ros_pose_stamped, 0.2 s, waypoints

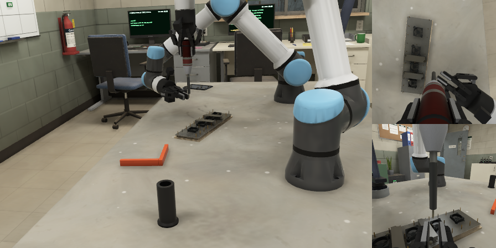R 512 -72 109, -70 70 -11, 71 71 1, 12. L 479 -41 295, 0 -1 -100, 98 -18 0, 36. Camera 209 1367 463, 19 -93 -31, -98 -19 -5
right_pose: {position: {x: 0.5117, y: -0.0719, z: 0.1088}, orientation: {x: -0.283, y: -0.688, z: -0.259, w: 0.616}}
right_gripper: {position: 0.0120}
left_pose: {position: {x: 0.4794, y: -0.0411, z: 0.2952}, orientation: {x: 0.766, y: 0.642, z: -0.002, w: 0.004}}
left_gripper: {position: 0.0363}

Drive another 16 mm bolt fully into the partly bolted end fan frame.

right_pose: {position: {x: 0.5173, y: -0.0954, z: 0.1123}, orientation: {x: -0.268, y: -0.709, z: -0.269, w: 0.595}}
left_pose: {position: {x: 0.4642, y: -0.0537, z: 0.2872}, orientation: {x: 0.767, y: 0.642, z: -0.001, w: 0.003}}
left_gripper: {position: 0.0267}
